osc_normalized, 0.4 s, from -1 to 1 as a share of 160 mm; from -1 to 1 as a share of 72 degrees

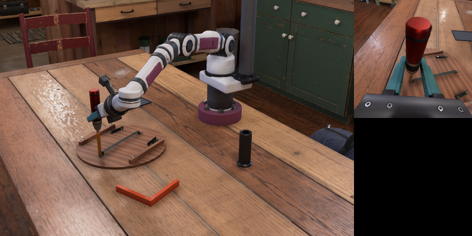R 526 64 912, 13 -84 -53, -99 -15 -1, 30. Camera 964 1347 1509, -45 -79 -41, -86 50 -2

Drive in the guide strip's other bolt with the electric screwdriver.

[-0.001, -0.002, -0.025, 0.000, 0.000, 0.000, 1.00]
